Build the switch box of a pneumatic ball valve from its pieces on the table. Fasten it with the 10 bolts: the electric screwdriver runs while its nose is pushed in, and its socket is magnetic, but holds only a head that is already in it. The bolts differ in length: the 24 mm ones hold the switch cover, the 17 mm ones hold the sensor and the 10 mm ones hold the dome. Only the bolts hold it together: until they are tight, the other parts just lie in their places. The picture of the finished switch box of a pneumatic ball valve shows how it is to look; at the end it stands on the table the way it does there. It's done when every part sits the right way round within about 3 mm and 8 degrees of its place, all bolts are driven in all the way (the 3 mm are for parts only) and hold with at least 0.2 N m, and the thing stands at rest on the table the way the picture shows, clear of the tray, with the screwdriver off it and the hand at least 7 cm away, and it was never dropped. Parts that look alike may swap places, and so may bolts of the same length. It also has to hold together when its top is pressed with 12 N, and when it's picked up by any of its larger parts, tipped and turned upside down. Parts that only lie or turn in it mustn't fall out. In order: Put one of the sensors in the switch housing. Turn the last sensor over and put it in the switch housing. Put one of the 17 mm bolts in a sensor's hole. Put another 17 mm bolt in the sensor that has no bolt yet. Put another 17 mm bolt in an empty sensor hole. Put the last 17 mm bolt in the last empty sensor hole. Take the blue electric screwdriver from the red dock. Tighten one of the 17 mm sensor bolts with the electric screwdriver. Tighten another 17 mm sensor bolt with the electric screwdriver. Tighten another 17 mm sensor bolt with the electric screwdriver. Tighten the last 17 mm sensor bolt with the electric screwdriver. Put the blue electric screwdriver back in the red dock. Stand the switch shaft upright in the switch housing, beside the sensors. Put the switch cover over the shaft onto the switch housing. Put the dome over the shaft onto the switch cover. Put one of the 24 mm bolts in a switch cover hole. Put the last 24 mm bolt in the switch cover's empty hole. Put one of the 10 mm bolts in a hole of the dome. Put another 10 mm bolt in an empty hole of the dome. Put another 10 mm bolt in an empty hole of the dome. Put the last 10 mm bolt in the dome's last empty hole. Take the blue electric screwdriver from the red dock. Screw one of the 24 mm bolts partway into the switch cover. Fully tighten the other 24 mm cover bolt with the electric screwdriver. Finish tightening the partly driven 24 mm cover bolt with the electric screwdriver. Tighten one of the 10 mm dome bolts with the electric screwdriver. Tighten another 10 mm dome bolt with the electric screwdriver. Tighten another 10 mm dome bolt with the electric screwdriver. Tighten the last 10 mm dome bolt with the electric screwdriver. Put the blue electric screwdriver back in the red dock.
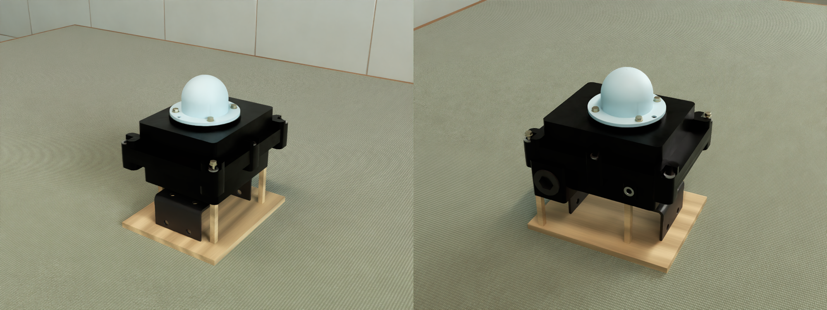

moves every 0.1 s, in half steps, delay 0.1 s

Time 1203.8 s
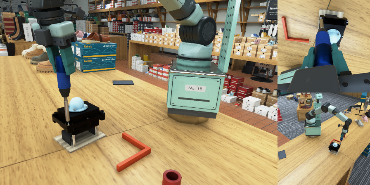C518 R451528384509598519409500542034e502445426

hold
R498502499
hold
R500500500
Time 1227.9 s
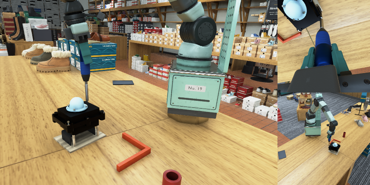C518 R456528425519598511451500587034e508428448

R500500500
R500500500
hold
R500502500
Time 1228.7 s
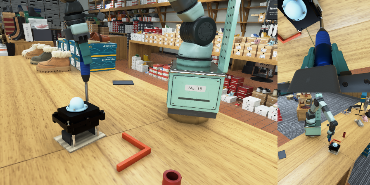C518 R456528425519598511451500587034e508428448

hold
hold
hold
hold
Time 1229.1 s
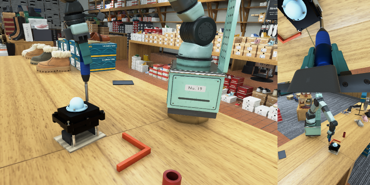C518 R456528425519598511451500587034e508428448

hold
hold
hold
hold
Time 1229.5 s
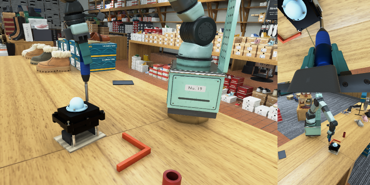C518 R456528425519598511451500587034e508428448

R501498498
R501500498
hold
R500500503
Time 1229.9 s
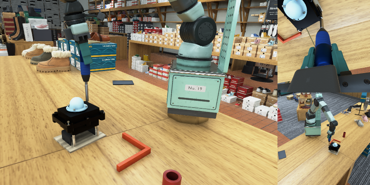C518 R456528425519598511451500587034e508428448

hold
hold
R499500502
hold
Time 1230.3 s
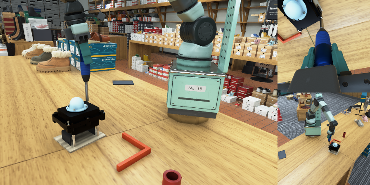C518 R456528425519598510451500587034e508427448

R498500499
hold
hold
hold
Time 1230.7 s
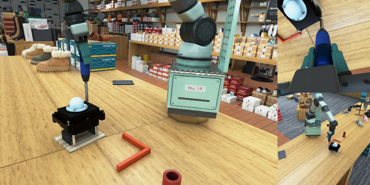C518 R455528425519598511451500587034e508428448

hold
R501500498500498500500
R501500498500494500500
R500500500500488500500
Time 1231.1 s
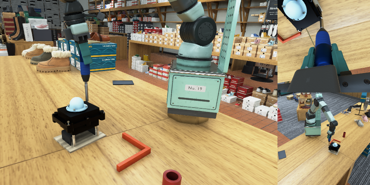C518 R456528425519598511450500587034e508428448

R498500499500484500500
R498500499500482500500
R500500500500480500500
R500500500497480500500
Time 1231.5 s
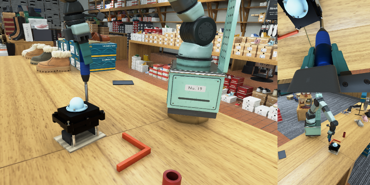C518 R455528425517598514440499580034e508428448

R500500500498480499500
R502500501500480500500
R502500501500480500500
R499500502500480500500
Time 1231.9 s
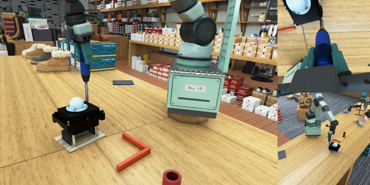C518 R456528425515598515429500570034e508427448

R496500502500480500500
R497500500500480500500
R497500500500478500500
R499498502500474500500
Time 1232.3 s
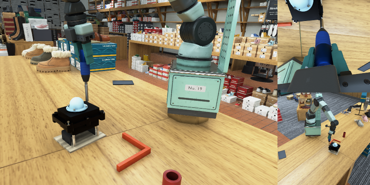C518 R455528425513598518419500559034e508427448

R500500500500472500500
R500500500500478500500
R500500500500486500500
R499500502499492502500
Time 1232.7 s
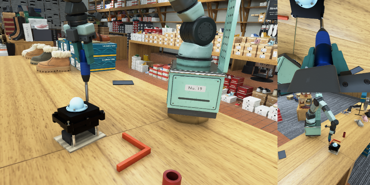C518 R455528425510598520410500544034e508427449

hold
R500500500500500500500
hold
hold
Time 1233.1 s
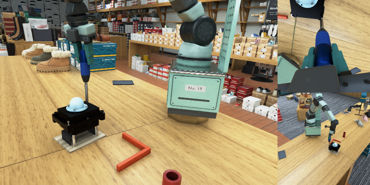C518 R455528425509598520409500542034e509427449

hold
hold
hold
Re490504515
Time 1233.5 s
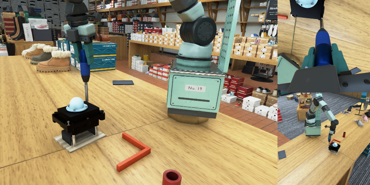C518 R455528425509598520409500542034e509427449

hold
hold
hold
hold
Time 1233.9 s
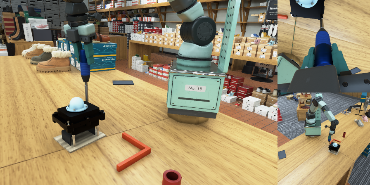C518 R455528425509598520409500542034e508427451

hold
hold
hold
hold
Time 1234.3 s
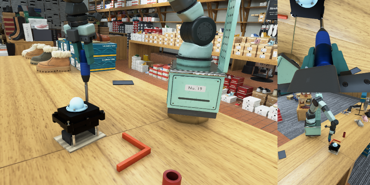C518 R455528425509598520409500542034e508427451

hold
hold
hold
hold
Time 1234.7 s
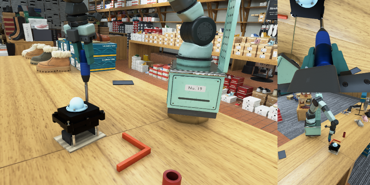C518 R455528425509598520409500542034e508427451

hold
hold
hold
hold
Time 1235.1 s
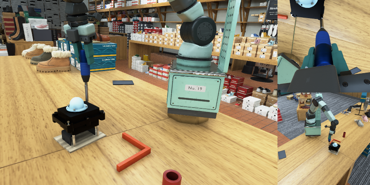C518 R455528425509598520409500542034e508427451

hold
hold
hold
hold
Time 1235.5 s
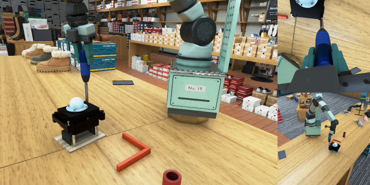C518 R455528425509598520409500542034e508427451

hold
hold
hold
hold
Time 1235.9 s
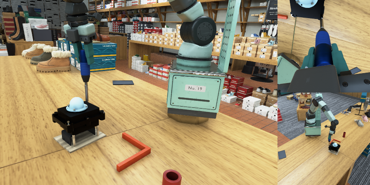C518 R455528425509598520409500542034e508427451

hold
hold
hold
hold
hold
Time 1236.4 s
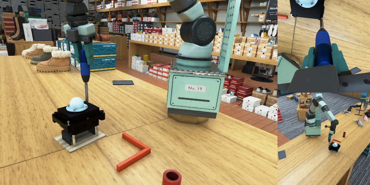C518 R455528425509598520409500542034e508427451

hold
hold
R498500499
hold
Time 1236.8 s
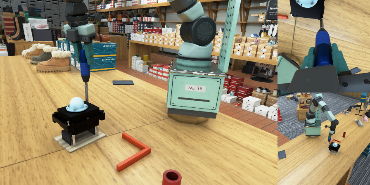C518 R455528425509598520409500542034e508427451

R498498499
R500498497
hold
hold
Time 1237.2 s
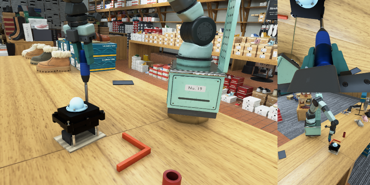C518 R455528425509598519409500542034e507427451

R501500498
hold
R502500501
hold
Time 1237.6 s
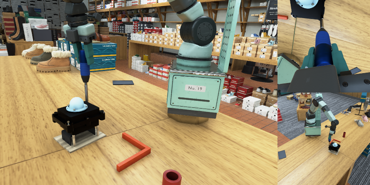C518 R455528425509598520409500542034e507427450

hold
R500498500
hold
hold
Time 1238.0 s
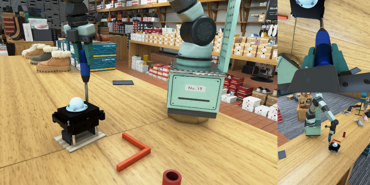C518 R455528425509598520409500542034e508427451

R498500499
hold
hold
hold
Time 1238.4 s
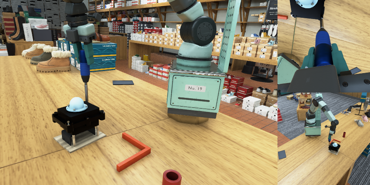C518 R455528425509598520409500542034e507427451

hold
hold
hold
hold
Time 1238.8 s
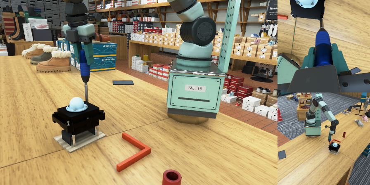C518 R455528425509598520409500542034e507427451

hold
hold
hold
hold
hold
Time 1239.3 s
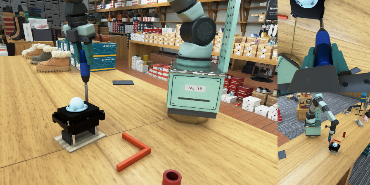C518 R455528425509598520409500542034e507427451

hold
hold
hold
hold
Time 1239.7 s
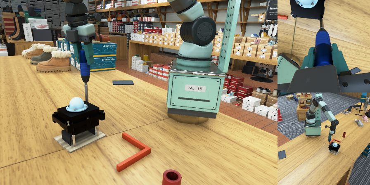C518 R455528425509598520409500542034e507427451

hold
hold
hold
hold
hold
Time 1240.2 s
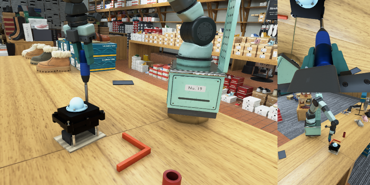C518 R455528425509598520409500542034e507427451

hold
hold
hold
hold
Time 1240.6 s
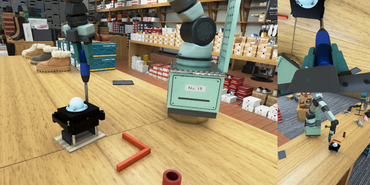C518 R455528425509598520409500542034e507427451

hold
hold
hold
hold
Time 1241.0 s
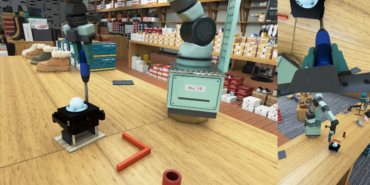C518 R455528425509598520409500542034e507427451

hold
hold
hold
hold
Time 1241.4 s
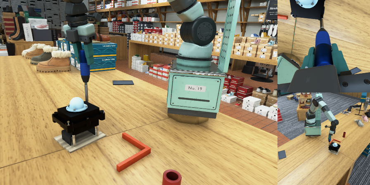C518 R455528425509598520409500542034e507427451

hold
hold
hold
hold
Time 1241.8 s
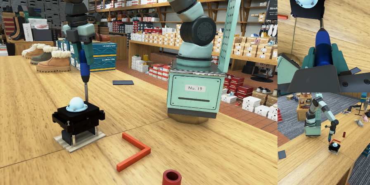C518 R455528425509598520409500542034e507427451

hold
hold
hold
hold
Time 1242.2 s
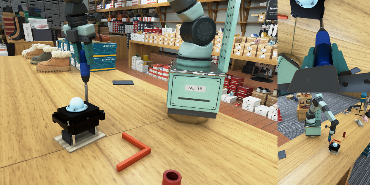C518 R455528425509598520409500542034e507427451

hold
R500502500
hold
R500504500
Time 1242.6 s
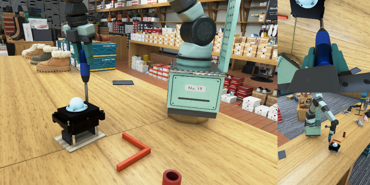C518 R455528425509598520409500542034e507427451

hold
R500506500
R500506500
R500506500
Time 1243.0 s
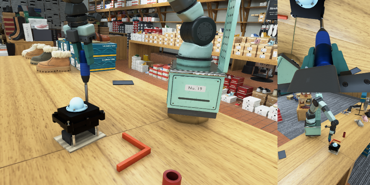C518 R455529425509598520409500542034e507427451

R500506500
hold
R500506500
hold
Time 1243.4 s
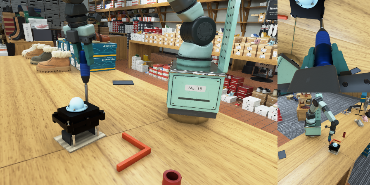C518 R455529425509598520409500542034e507427450

hold
R500506500
hold
hold
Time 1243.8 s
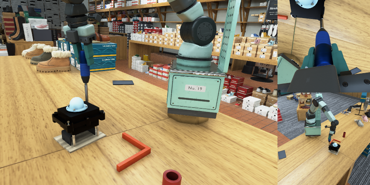C518 R455529425509598520409500542034e507427450

R500506500
hold
hold
R500506500
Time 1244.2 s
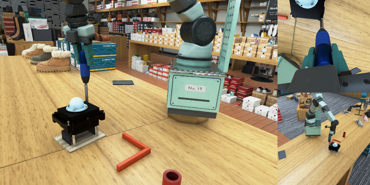C518 R455529425509598520409500542034e507428450

hold
hold
R500506500
R500508500
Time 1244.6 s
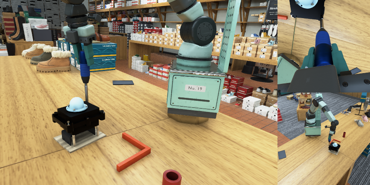C518 R455529425509598520409500542034e507428450

hold
hold
hold
hold
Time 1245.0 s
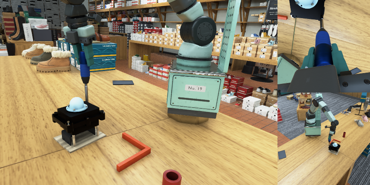C518 R455530425509598520409500542034e507428450

hold
R500508500
hold
hold
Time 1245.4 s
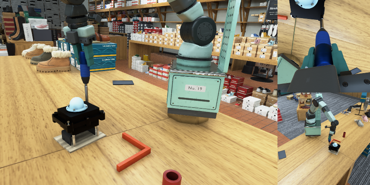C518 R455530425509598520409500542034e507428450

hold
hold
hold
hold
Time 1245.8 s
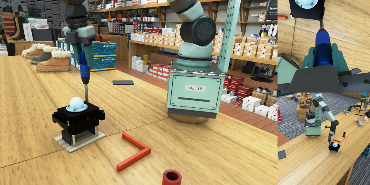C518 R455530425509598520409500542034e507428450

R500508500
hold
hold
hold
